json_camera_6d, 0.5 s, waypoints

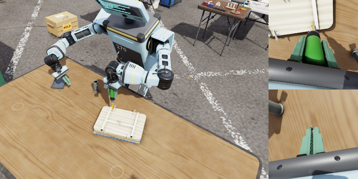R -490 -48 1547, 47 78 42, -67 62 -40, 3. L -141 34 1347, -6 75 65, -82 -41 40, 33. Base. Camera 1094, 7 -75 -65
{"right": {"position": [-0.490, -0.048, 1.547], "rotation": [0.573, 0.097, -0.814, -0.674, 0.620, -0.401], "gripper": 0.003}, "left": {"position": [-0.141, 0.034, 1.347], "rotation": [-0.568, 0.512, -0.645, -0.821, -0.412, 0.396], "gripper": 0.033}, "base": [0.000, 0.000, 0.000]}

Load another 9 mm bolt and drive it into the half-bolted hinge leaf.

{"right": {"position": [-0.381, -0.029, 1.495], "rotation": [0.453, -0.417, -0.788, -0.422, 0.678, -0.602], "gripper": 0.006}, "left": {"position": [-0.141, 0.037, 1.350], "rotation": [-0.568, 0.513, -0.644, -0.820, -0.414, 0.395], "gripper": 0.023}, "base": [0.000, 0.000, 0.000]}
